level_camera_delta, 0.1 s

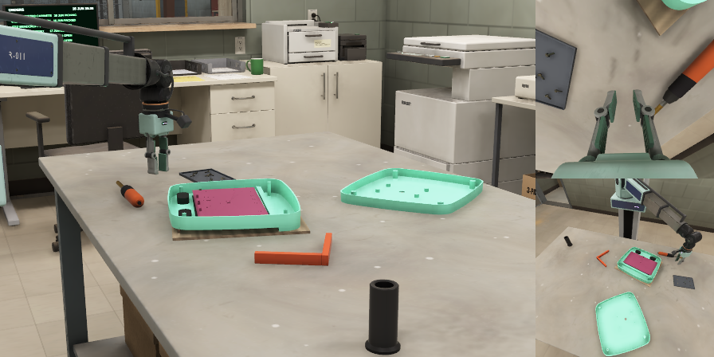R -274 415 1870, 0 100 0, -55 0 -84, 27. Base. Camera 473, 0 23 97, 100 1 0

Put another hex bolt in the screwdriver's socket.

R533501551500464500495 B500500500
